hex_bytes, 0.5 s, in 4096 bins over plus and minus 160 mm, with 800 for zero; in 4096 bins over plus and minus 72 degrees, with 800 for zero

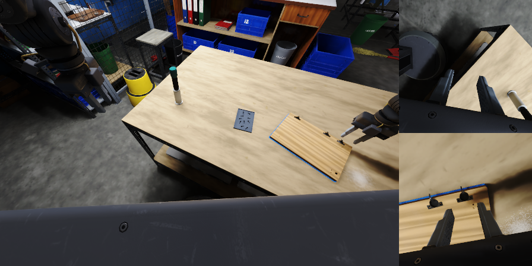R 687 519 310, 0 100 0, 70 0 -71, 40. L -310 309 314, -1 100 0, 1 0 100, 40. Base. Camera 586, 0 84 54, 100 0 0

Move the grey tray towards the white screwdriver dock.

78D71A7DF8007FF7E43F4800800800800800800A22800800800
